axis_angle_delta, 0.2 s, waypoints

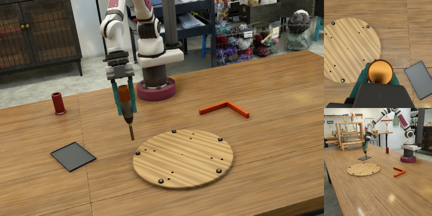R 435 -184 163, 36 -1 -93, -11 -99 -3, 33. Camera 1395 -280 634, -88 19 -45, 25 96 -10

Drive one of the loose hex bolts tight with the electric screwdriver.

position: 2.0 1.9 -0.3; rotation: -0.25 -0.71 0.66 2.2; gripper: 0.1
